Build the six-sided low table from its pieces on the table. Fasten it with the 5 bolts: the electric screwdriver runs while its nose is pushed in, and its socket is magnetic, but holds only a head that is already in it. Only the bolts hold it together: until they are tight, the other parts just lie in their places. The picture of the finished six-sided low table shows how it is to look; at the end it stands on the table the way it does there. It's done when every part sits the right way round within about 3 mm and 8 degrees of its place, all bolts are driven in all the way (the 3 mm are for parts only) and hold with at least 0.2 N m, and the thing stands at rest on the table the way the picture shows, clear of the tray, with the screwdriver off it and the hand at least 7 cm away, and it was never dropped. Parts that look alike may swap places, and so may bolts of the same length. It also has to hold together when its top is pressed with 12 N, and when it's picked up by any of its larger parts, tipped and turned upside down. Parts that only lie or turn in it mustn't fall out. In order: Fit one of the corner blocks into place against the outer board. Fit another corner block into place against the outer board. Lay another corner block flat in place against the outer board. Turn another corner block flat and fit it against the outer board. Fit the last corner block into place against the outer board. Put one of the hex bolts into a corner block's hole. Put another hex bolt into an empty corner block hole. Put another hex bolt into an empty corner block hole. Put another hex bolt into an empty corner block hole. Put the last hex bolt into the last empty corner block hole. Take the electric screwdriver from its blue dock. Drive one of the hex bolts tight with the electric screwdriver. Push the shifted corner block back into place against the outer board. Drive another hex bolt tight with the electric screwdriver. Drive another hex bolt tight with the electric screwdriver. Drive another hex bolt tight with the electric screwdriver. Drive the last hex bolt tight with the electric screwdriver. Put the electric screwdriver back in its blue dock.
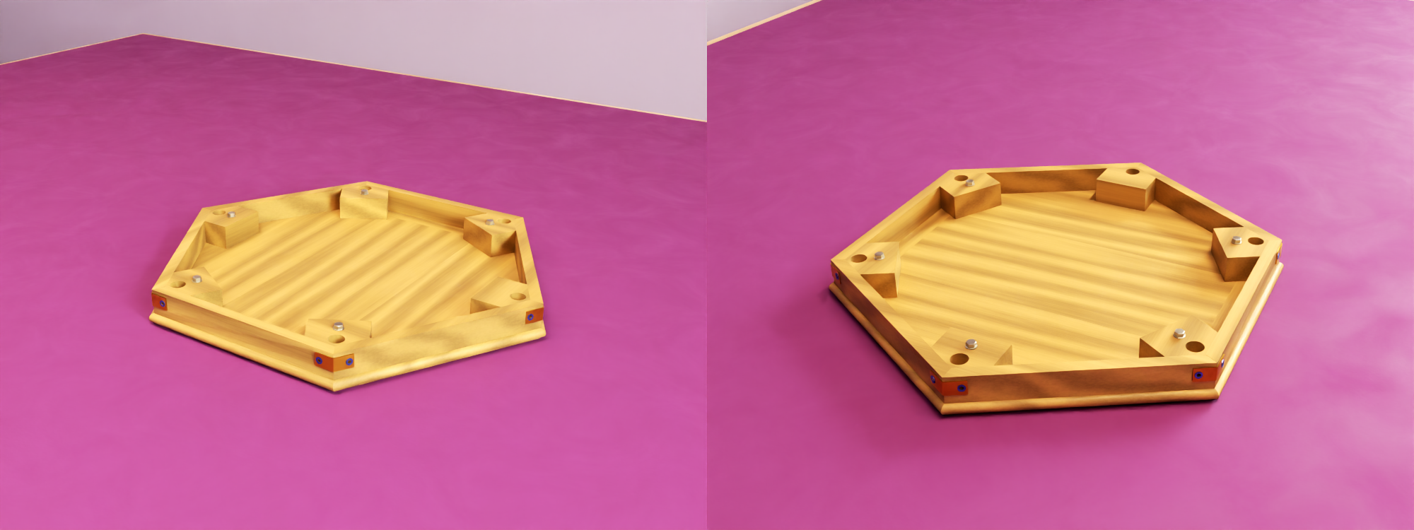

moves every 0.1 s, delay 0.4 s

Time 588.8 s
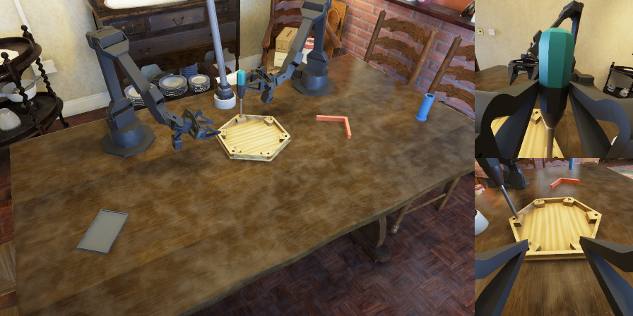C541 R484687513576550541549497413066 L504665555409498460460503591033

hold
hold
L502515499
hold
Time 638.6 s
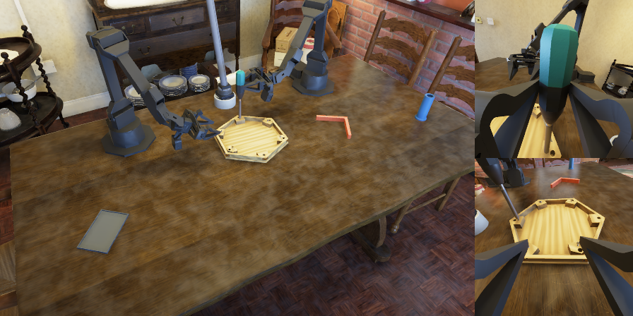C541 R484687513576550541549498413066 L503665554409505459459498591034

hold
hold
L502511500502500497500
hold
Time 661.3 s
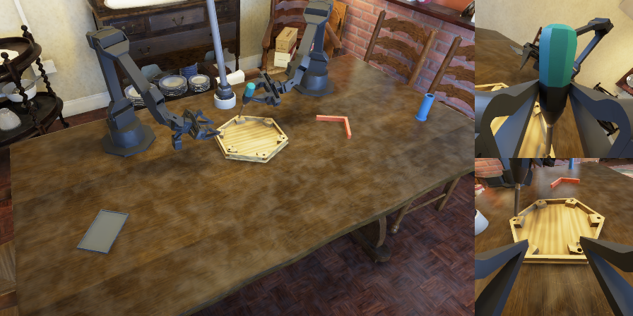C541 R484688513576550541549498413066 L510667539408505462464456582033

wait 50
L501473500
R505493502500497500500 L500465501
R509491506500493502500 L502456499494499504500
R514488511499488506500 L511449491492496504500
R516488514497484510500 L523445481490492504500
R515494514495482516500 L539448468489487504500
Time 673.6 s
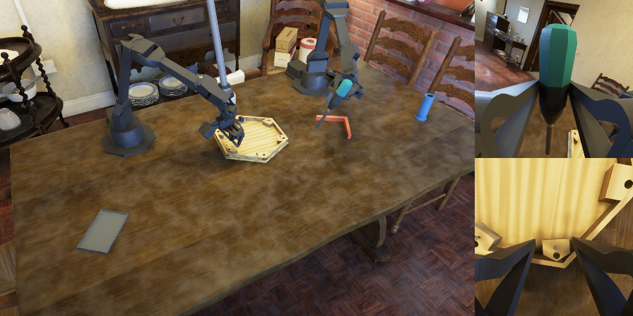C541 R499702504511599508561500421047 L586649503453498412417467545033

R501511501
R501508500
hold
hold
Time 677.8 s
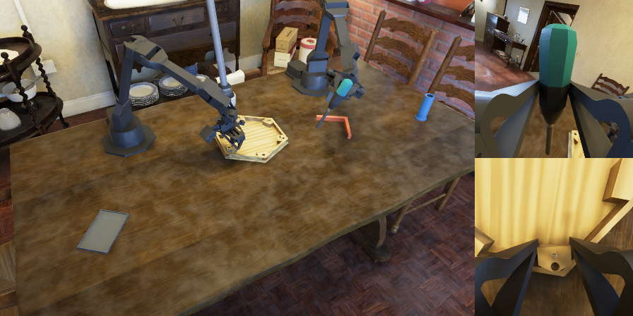C541 R500706504512599509561500421040 L586648503453498412417467545033

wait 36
R506482499499500495500
R506484499500498495500
R505486498501496496500
R504489499502492496500
R503491499502490497500
R502493500503487496500
R502494501503486496500
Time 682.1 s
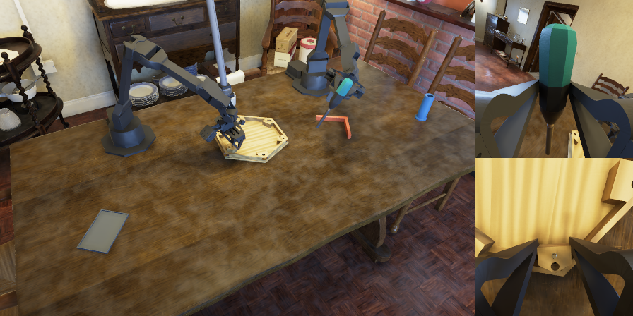C541 R500706504512599509562500422040 L586648503453498412417467545033

R502495500503486496500
R502496500503488497500 L500473504494500500500
R502496500502491498500
R503496499502494498500
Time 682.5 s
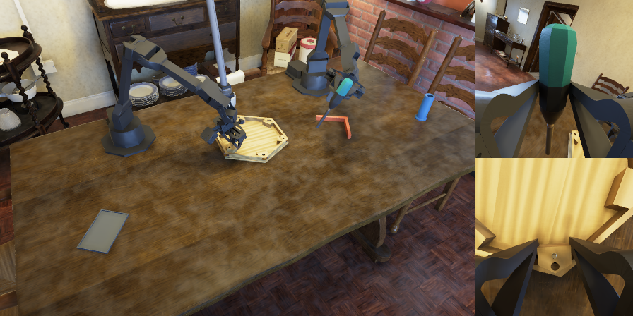C541 R500705505512598513571500430040 L586648503453498412417467545033

hold
hold
hold
hold
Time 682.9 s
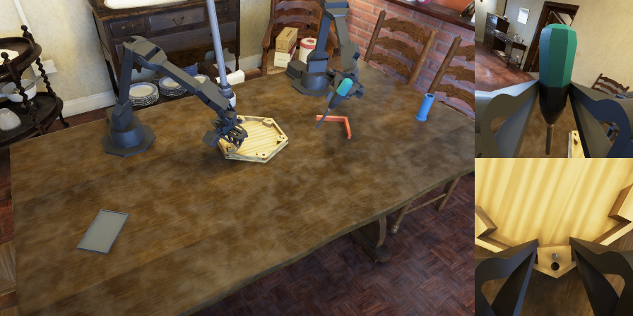C541 R499706505512598517580501440040 L586648503453498412417467545033

hold
hold
hold
hold
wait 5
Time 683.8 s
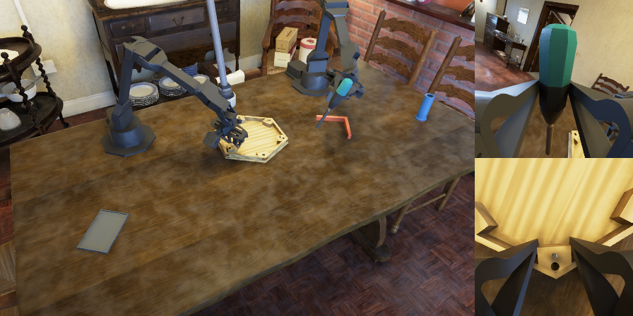C541 R500706505512598518581501441040 L586648503453498412417467545033

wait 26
R503496499
R500500498
R497505496500500499500
R496507496
R497507497
R499506499
R500504500
hold
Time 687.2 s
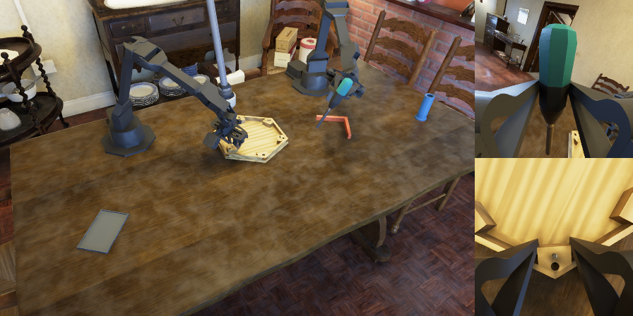C541 R499707504512598518581501442040 L586647503453498412417467545033

R500501500
hold
hold
hold
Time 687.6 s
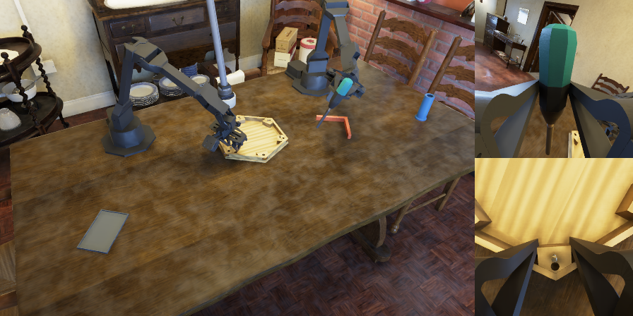C541 R499709504512598518581501441040 L586647503453498412417467545033

hold
hold
hold
hold
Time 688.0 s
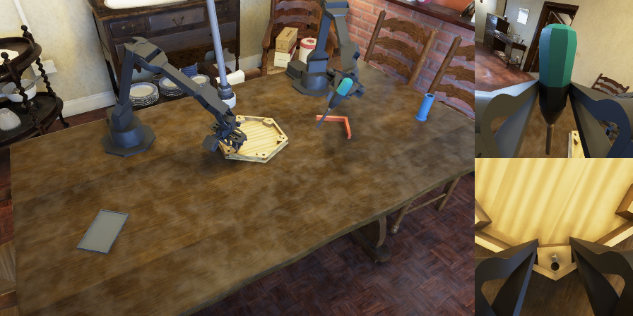C541 R499709504512597519581501441040 L586647503453498412417467545033

hold
hold
hold
hold
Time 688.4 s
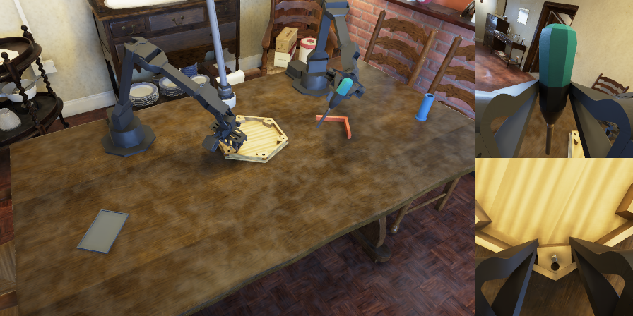C541 R499709504512597519581501441040 L586647503453498412417467545033

hold
hold
hold
hold
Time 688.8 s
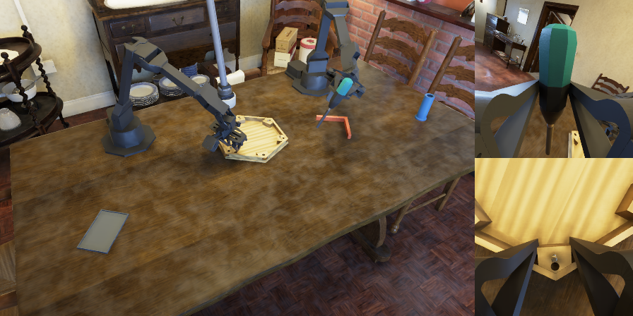C541 R499709504512597519581501441040 L586647503453498412417467545033

hold
hold
hold
hold
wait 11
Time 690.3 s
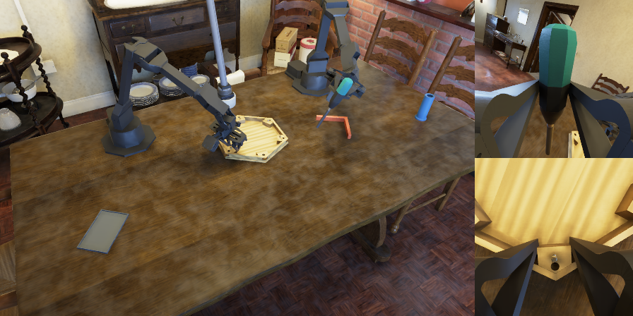C541 R499709504513597519581501441040 L586647503453498412417468545033

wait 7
R500500500500500500515
R501499499500500499511
R503496499
R503494499499500498500
hold
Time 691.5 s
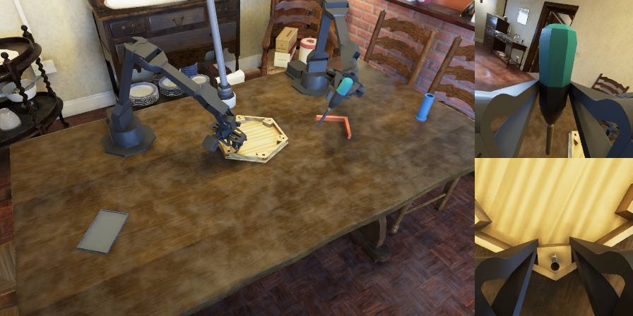C541 R499709504513597519581501441040 L586647503453498412417468545033

hold
hold
R504494499
hold
hold
hold
R504494499500500498500
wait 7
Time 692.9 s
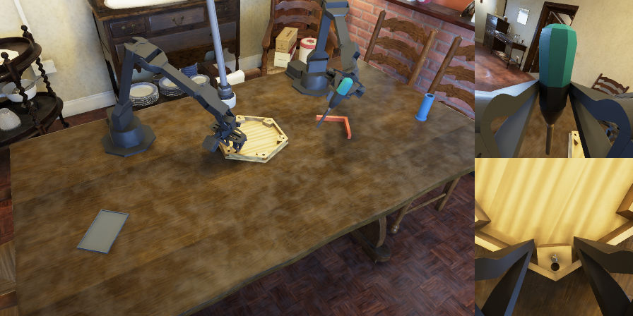C541 R499709504512597519581501441051 L586647503453498412417468545033

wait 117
R503492499 L499479502
R505483500499500497500 L493485498496501500500
R507474500498500496500 L484490495496503499500
R508466500 L470492493496505498500
R508459500499500494500 L457493493496507497500
R503456503502500493500 L447491495496509496500
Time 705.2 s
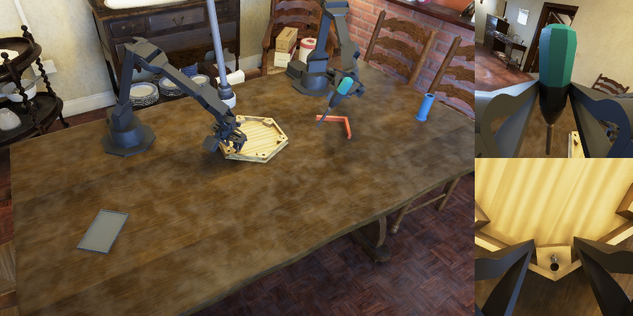C541 R499709504512597519581501441051 L586647503453497412417468545033

R496458507507500492504 L440489498495510496500
R488463514515502489500 L437490499495511496500
R480469521522504485500 L436491501495510496500
R478471525526507481500 L436491504495510496500
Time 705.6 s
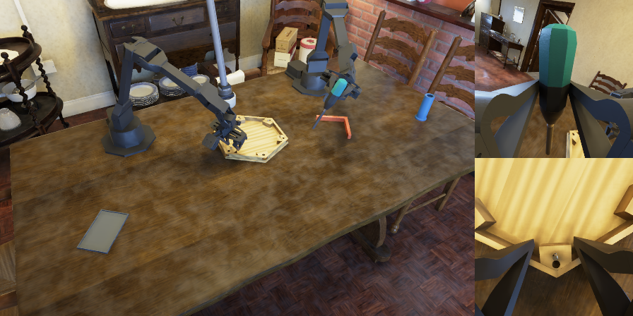C541 R498705504511598519581502441051 L578648501449498414418471550033

R479470525527510477506 L438489506495510497500
R481468519525514475500 L439489508495510497500
R483467512522518473506 L440489509494510497500
R484467503518522473500 L440489511494510497500
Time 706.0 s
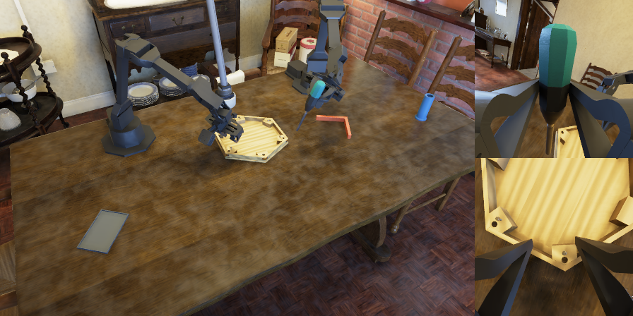C541 R494699509519592534581505441055 L559649502439500421423476559033

R485469496514525474500 L440490513494510497500
R486474489510525477500 L440491515494510498500
R487479486507523481500 L440492518494510498500
R489483486504519486500 L441492519495510498500
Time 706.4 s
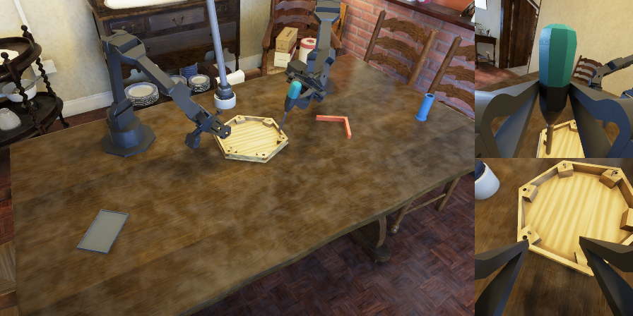C541 R488693516544572553574504433066 L541651504431502427428482567033

R491486489502514490500 L442491521495510498500
R495488492500509493500 L442490524494510498500
L441490526494510499500
R499492497 L441490528494510499500
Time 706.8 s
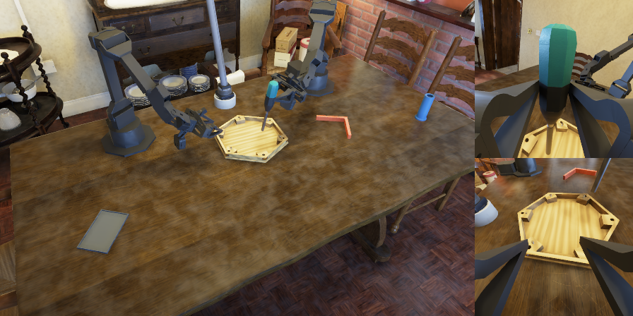C541 R483687514570554547556498417066 L524653509424503435435487575033

L442490529494510499500
L445490530494510499500
L449490530495509499500
L456490527495508500500
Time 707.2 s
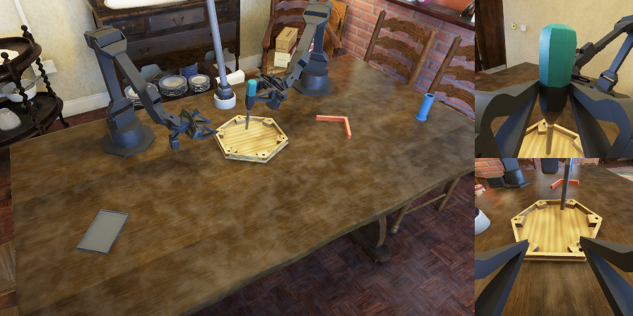C541 R482686512577549541548497413066 L507655517418504443443492582033

L465492522496507501500
L477496517
L486500512498503502500
L492500508
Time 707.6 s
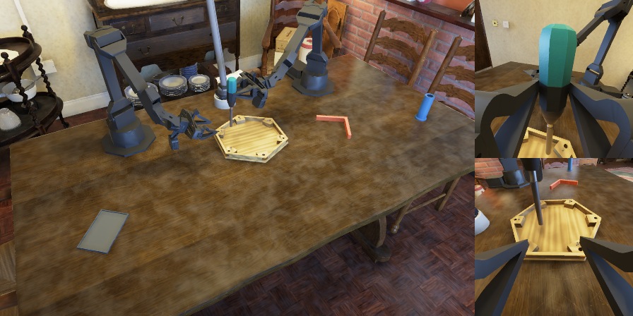C541 R481686512577549541548497412066 L491657526413506452452497587033

L496499505
L498497503
hold
hold
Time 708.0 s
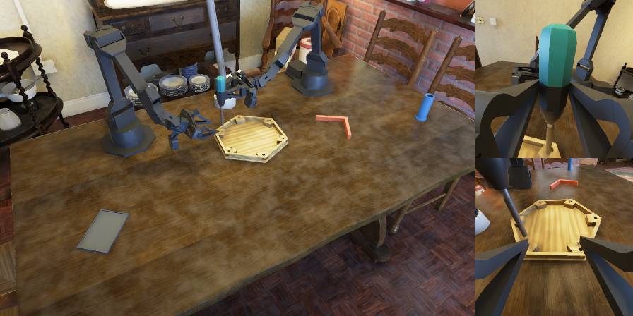C541 R481686512577549541548497412066 L484659531410506456456499590033

hold
hold
hold
hold
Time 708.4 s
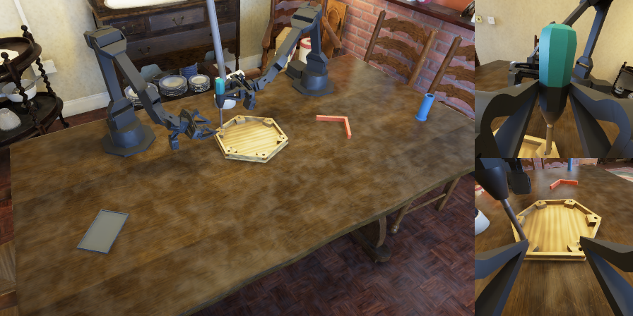C541 R481686512577549541548497412066 L483662531410507456456499590033

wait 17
L499488502
hold
hold
hold
hold
hold
hold
hold
hold
hold
hold
hold
hold
hold
hold
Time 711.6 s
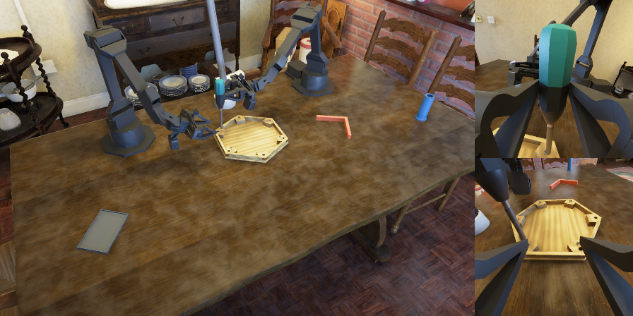C541 R481686512577549540548497412066 L483662532410507456456499590033

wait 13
L499486501498501503500
L499485499496501503500
L499484497494501504500
L499485496494501504500
L500486496
hold
hold
hold
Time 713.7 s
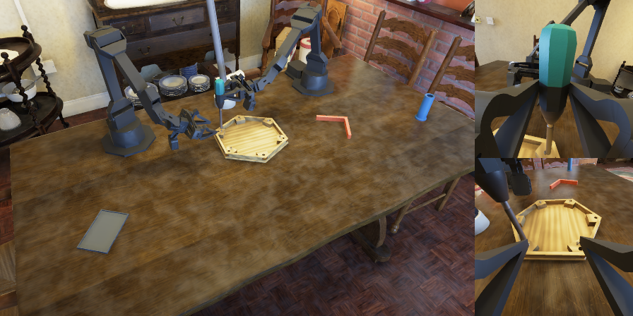C541 R481686512577549540548497412066 L483663532410506457457501590033

hold
hold
hold
hold
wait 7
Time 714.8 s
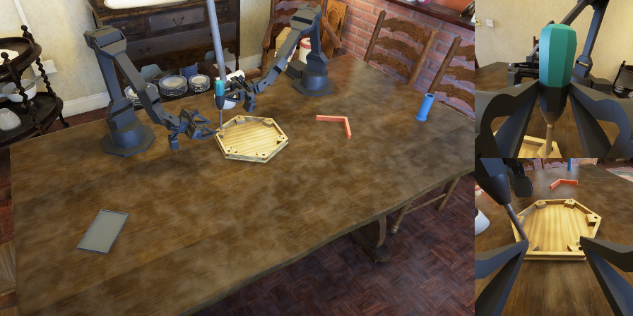C541 R481686512577549540548497412066 L483663531410505457457501590033

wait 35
L500484498
L501488499
L502493500498500502500
L502495500
L502496500
L502495500
L502494500
hold
hold
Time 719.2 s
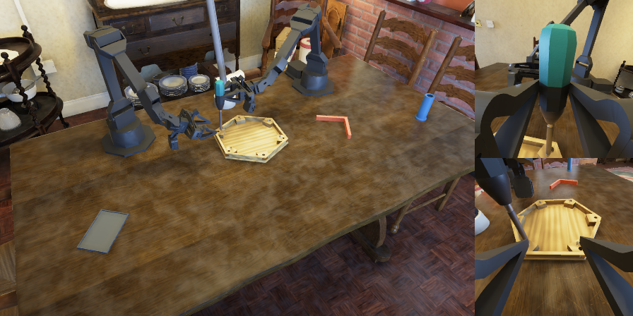C541 R481686512577549540548497412066 L483664531410505457457502590033

hold
hold
hold
L501493499
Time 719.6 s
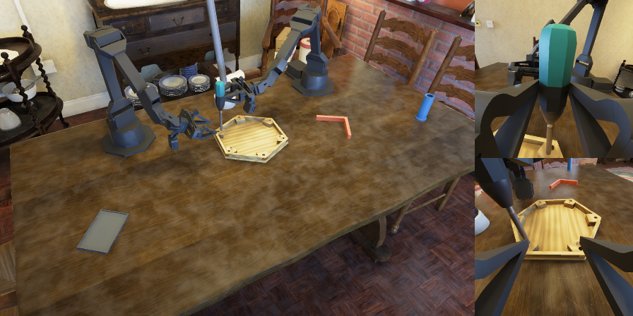C541 R481686512577549540548497412066 L483664532410504457457502590033

hold
hold
hold
hold
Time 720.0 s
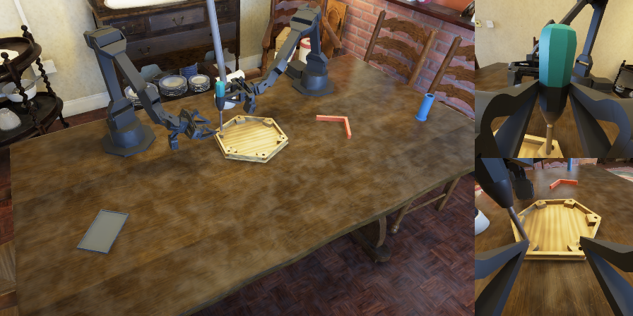C541 R481686512577549540548497412066 L484665532410504457457502590033

hold
hold
hold
hold
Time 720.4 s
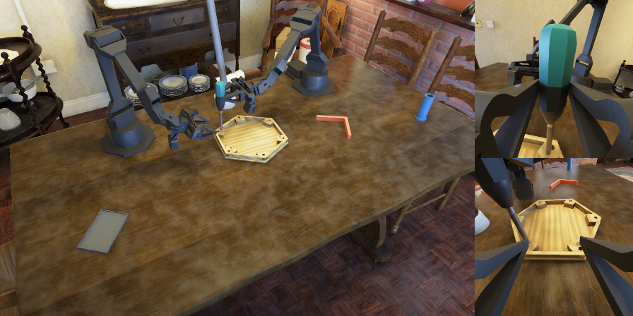C541 R481686512577549540548497412066 L484665532410504457457502590033

hold
hold
hold
hold
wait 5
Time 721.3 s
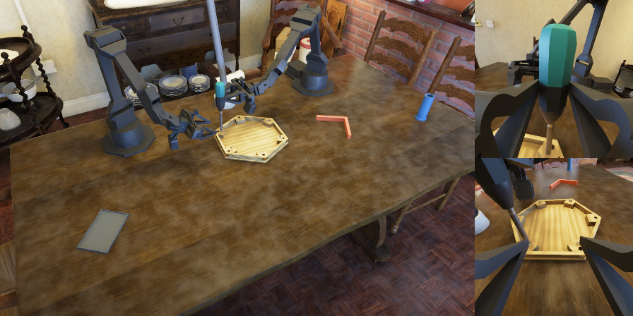C541 R481686512577549540548497412066 L484665532410504457457502590033

hold
hold
hold
hold
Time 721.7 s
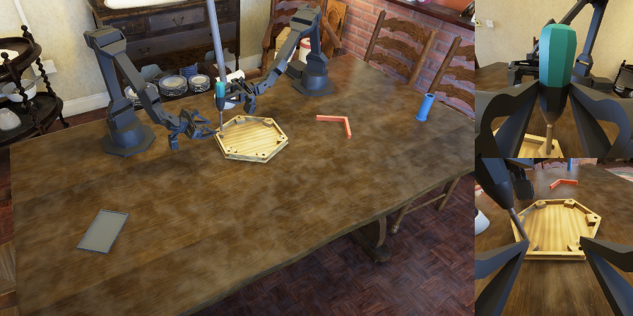C541 R481686512577549540548497412066 L484665532410504457457502590033

hold
hold
hold
hold
hold
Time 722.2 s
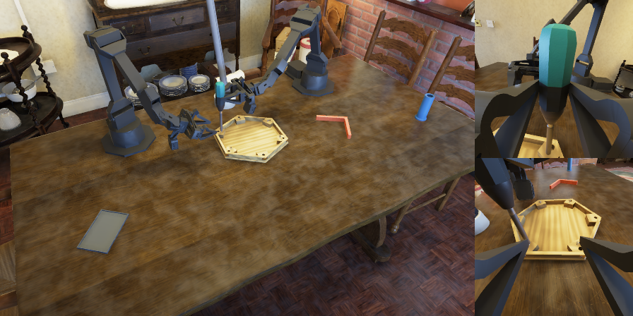C541 R481686512577549540548497412066 L484665532410504457457502590033

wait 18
L501494500
L501499500500500501500
L501503500500500500500
L501506500
L501509500501500499500
L501511500501500498500
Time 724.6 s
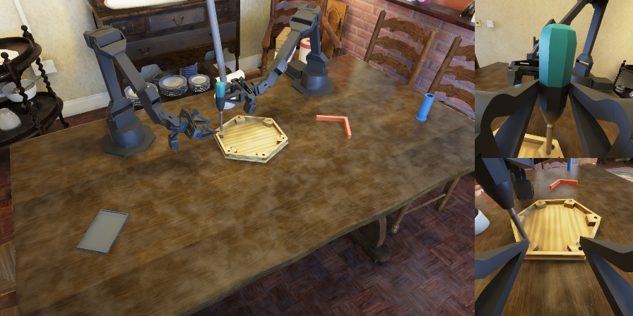C541 R481686512577549540548497412066 L484665532410504457457502590033

hold
L501510500
hold
L501510500
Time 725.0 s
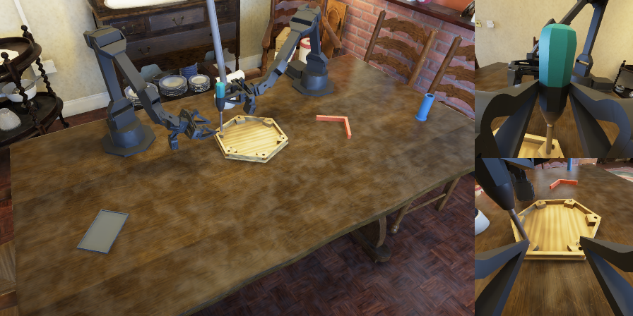C541 R481686512577549540548497412066 L484666532410504457457502590033

L501511501
L502511501
L502511500
hold
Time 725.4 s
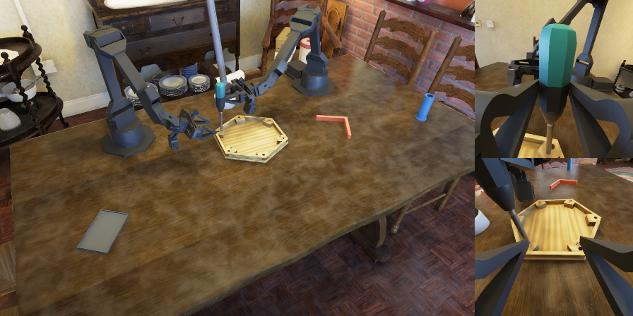C541 R481686512577549540548497412066 L484666532410504457457502590033

L502512500
L502512499502499498500
hold
L502512499
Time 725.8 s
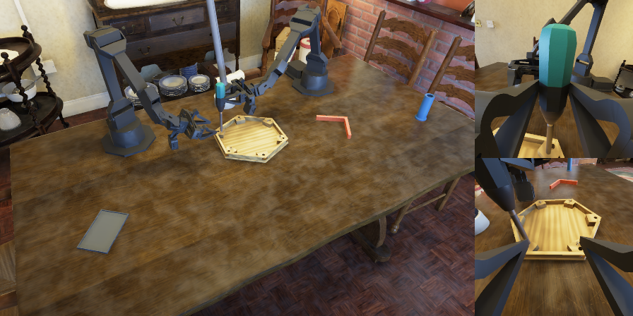C541 R481686512577549540548497412066 L484666532410504457458502591033

hold
L501512500
hold
L501512501
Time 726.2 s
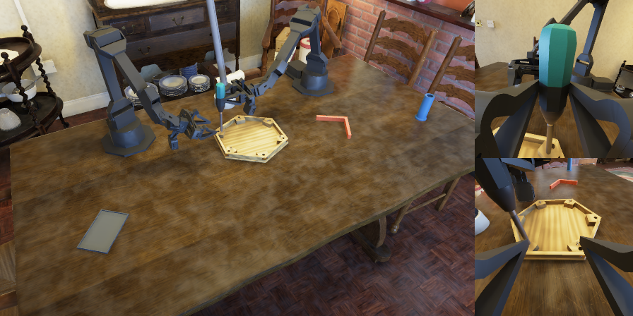C541 R481686512577549540548497412066 L484666532410504457457501590033

hold
L501512502
hold
L501512501
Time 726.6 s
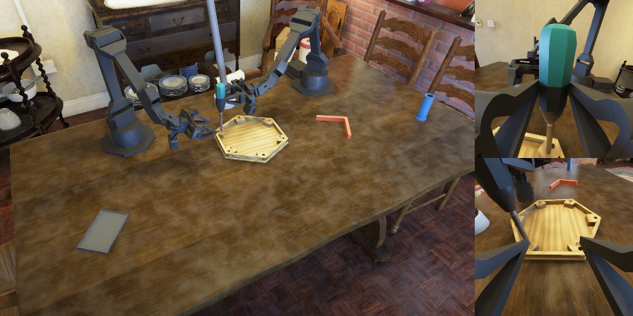C541 R481686512577549540548497412066 L484666531410504457457501590033

hold
hold
hold
hold
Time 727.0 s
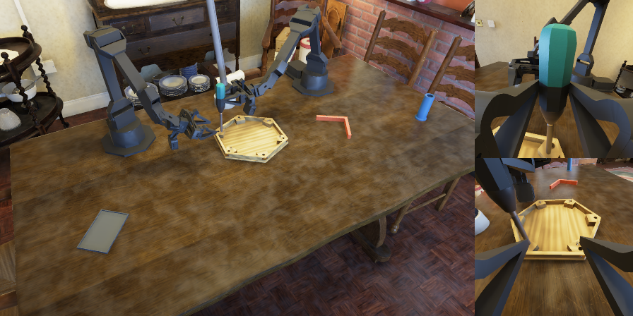C541 R481686512577549540548497412066 L484666532410504457457501590033

L501512500
hold
hold
hold
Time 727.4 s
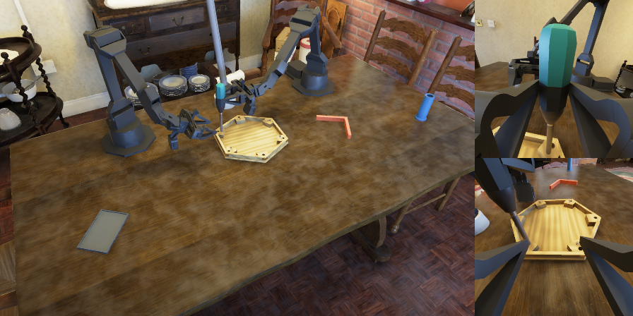C541 R481686512577549540548497412066 L484666532410504457457502590033

hold
hold
hold
hold
